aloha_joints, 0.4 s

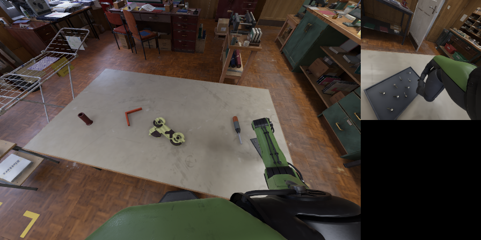R joints 14 35 64 -105 132, 359 -550 803, 3 -14 -99, -84 -54 5, 0, tips 19 40 106, 20 53 107, 6 45 65, -10 43 57. Torso joints 764. Base. Head -5 54. Camera 123 -7 1510, 59 -5 -81, -9 -100 0
[0.250, 0.618, 1.124, -1.837, 2.306, 0.00, 0.019, 0.040, 0.106, 0.020, 0.053, 0.107, 0.006, 0.045, 0.065, -0.010, 0.043, 0.057, 0.764, 0.000, 0.000, 0.000, -0.086, 0.941]

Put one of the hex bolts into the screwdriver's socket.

[0.249, 0.615, 1.131, -1.840, 2.297, 0.00, 0.019, 0.043, 0.105, 0.020, 0.050, 0.105, 0.006, 0.045, 0.065, -0.010, 0.043, 0.057, 0.764, 0.000, 0.000, 0.000, -0.087, 0.940]
